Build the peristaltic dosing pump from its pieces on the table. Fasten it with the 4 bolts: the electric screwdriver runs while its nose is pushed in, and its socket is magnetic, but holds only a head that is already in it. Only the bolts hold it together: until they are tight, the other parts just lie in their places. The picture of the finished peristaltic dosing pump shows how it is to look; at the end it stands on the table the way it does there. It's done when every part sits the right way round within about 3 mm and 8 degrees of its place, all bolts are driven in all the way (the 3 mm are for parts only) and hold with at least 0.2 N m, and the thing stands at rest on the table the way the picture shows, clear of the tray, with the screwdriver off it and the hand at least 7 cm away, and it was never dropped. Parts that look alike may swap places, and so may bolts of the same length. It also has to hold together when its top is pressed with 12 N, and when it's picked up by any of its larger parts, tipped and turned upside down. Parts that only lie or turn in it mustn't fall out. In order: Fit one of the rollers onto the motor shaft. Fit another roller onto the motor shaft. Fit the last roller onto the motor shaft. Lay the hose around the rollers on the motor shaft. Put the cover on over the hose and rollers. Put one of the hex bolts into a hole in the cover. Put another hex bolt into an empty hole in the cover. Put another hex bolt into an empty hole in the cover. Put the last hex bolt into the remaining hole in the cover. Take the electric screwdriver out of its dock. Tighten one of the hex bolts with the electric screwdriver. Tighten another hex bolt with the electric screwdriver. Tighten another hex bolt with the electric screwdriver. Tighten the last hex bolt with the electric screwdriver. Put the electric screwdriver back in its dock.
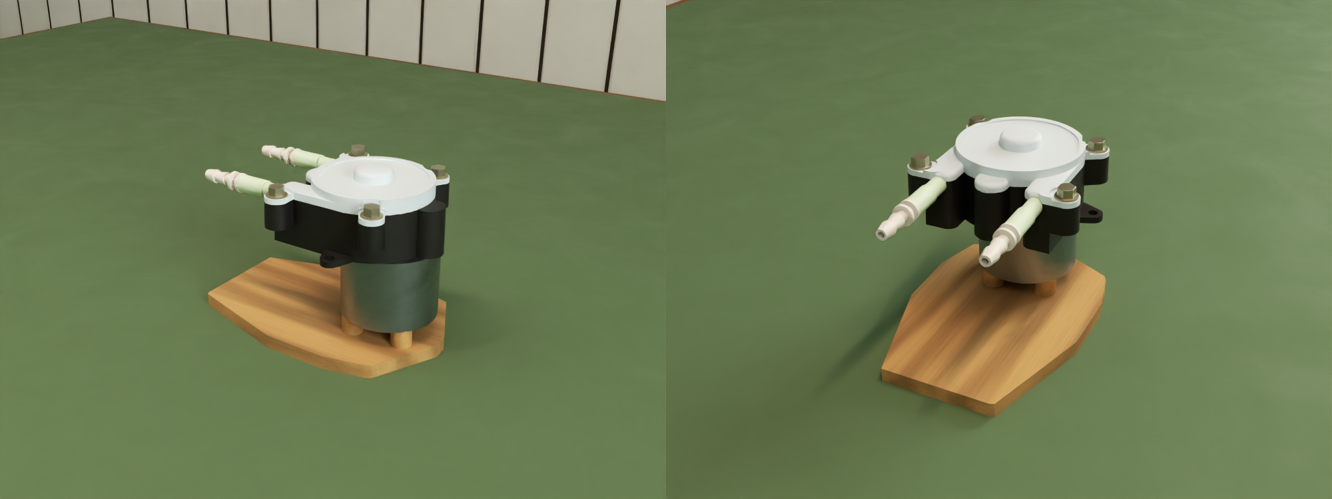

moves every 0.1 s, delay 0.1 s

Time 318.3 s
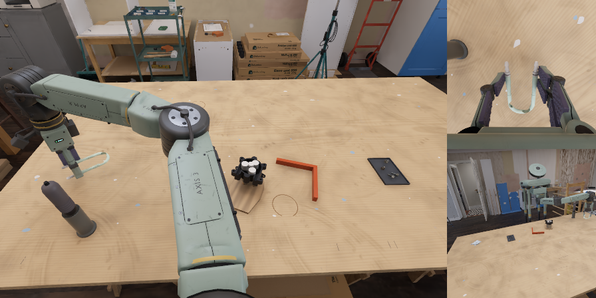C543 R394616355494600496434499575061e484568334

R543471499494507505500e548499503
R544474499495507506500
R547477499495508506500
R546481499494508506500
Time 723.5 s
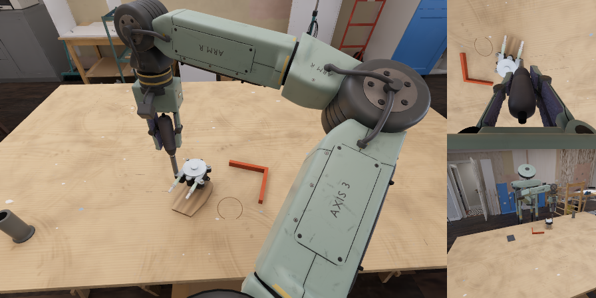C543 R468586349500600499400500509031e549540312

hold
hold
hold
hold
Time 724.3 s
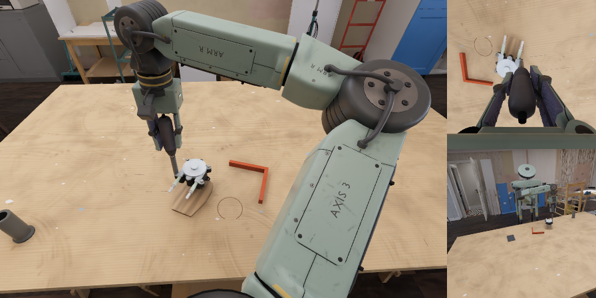C543 R468586349500600500400500509031e549540312

hold
hold
hold
hold
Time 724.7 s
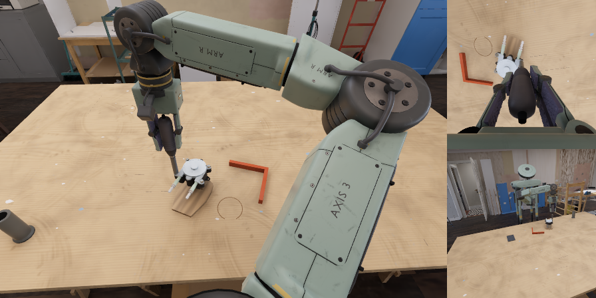C543 R468586349500600500400500509031e549540312

R500505501
hold
hold
hold
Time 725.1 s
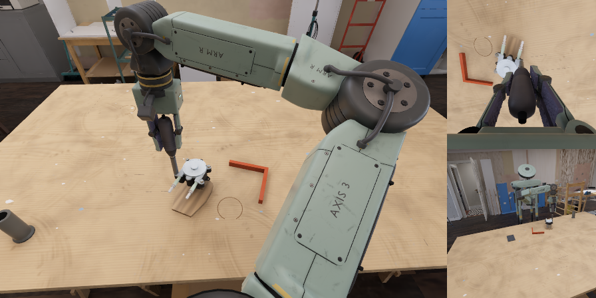C543 R468587349500600500400500509031e549540312

hold
hold
hold
hold
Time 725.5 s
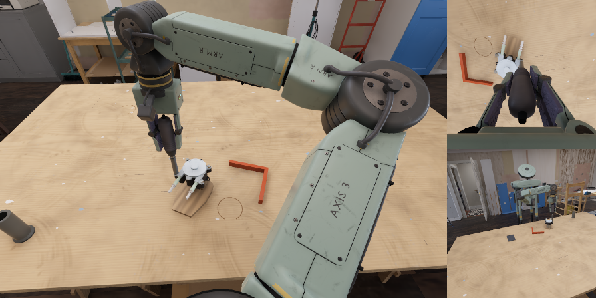C543 R468587349500600499400500509031e549540312

hold
R500505500
hold
hold
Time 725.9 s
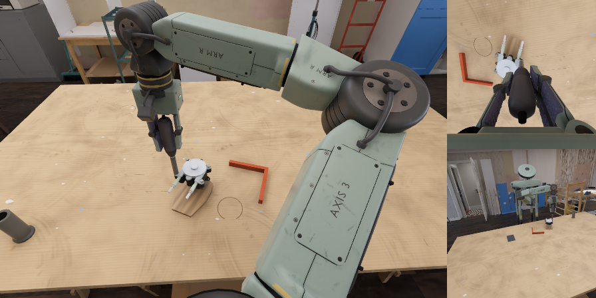C543 R468587349500600500400500509031e549541312

hold
R500505501
hold
hold
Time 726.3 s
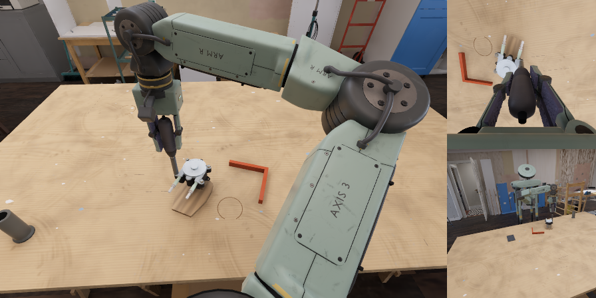C543 R468587349500600500400500508031e549541312

R500505501
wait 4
R500505500
hold
hold
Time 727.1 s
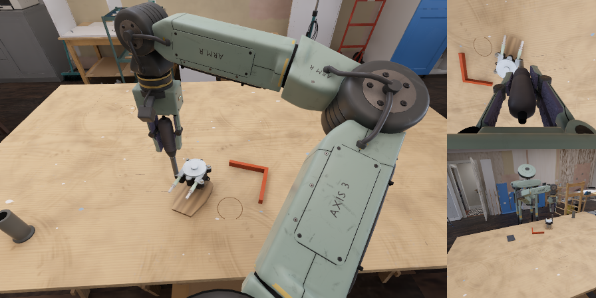C543 R468587349500600500400500509031e549541313

hold
hold
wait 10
R500504501
R500502501
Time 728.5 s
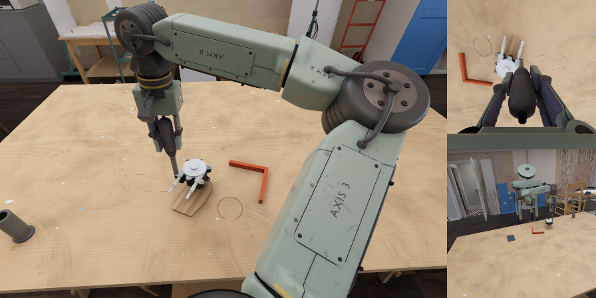C543 R468587349500600500400500509031e549541312

R500500501
R500499500
R500497500
R500495501
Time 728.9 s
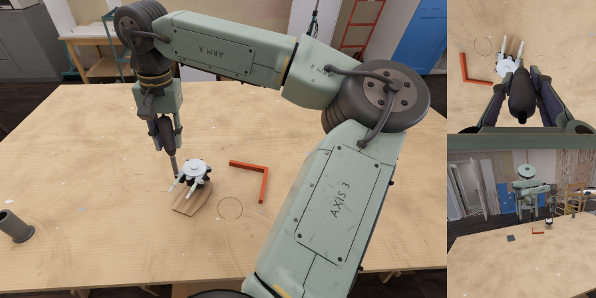C543 R468586349500600500400500509031e549540312

R499491500
R496488498
R488489495501498500500
R479491493500496500500e484502512
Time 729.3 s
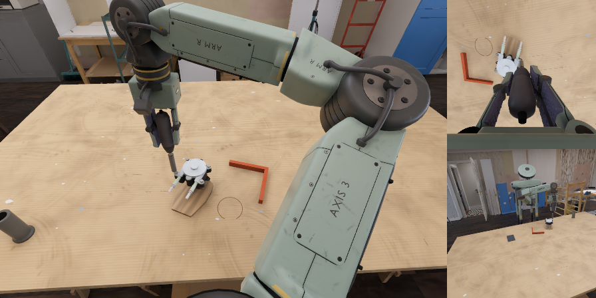C543 R467583348499600500400499508031e548539312

R467494491500495500500e476508520
R459498488500494500500
R454500485500493500500
R451500483500492500500
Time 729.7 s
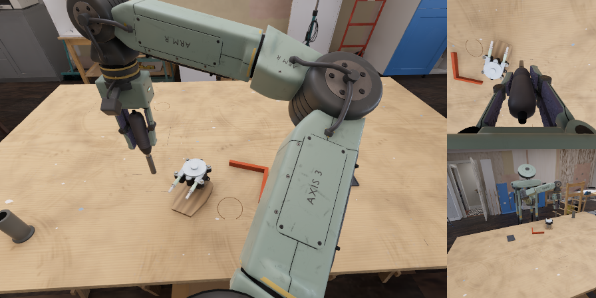C543 R452581343500600499400500500031e539540318

R452500484500493500500
R452500484500493501500
R451500484500493501500
R450501483500492501500
